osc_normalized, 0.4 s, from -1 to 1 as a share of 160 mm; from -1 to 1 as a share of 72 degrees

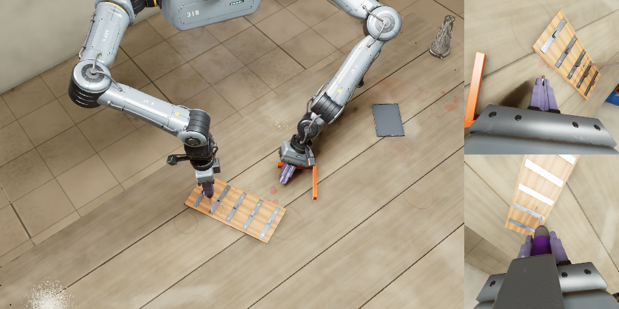R 463 -165 170, 0 1 -100, 99 -17 0, 34. L 451 83 66, 22 -49 -84, -30 -86 42, 2. Base. Camera 1356 -250 1563, -57 11 -81, 28 96 -7

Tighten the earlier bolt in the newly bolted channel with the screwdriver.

[-0.001, -0.003, -0.004, 0.000, 0.000, 0.000, 1.00, 0.139, -0.530, 0.004, 0.042, -0.264, -0.406, 1.00, 0.000, 0.000, 0.000]
